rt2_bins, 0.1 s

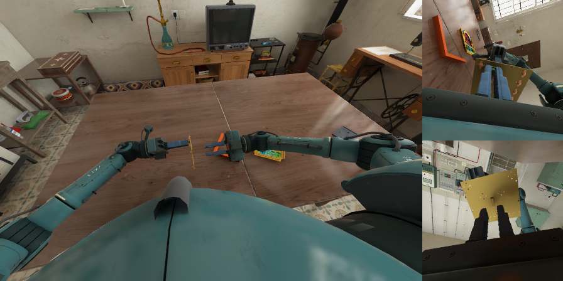R 401 -64 153, 1 100 0, -87 0 -50, 18. L 449 18 154, 0 -100 0, -49 0 87, 7. Base. Camera 104 -15 577, 62 -12 -77, -20 -98 0

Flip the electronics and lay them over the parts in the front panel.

0 128 132 128 128 128 128 213 128 128 128 128 128 128 255 128 128 128
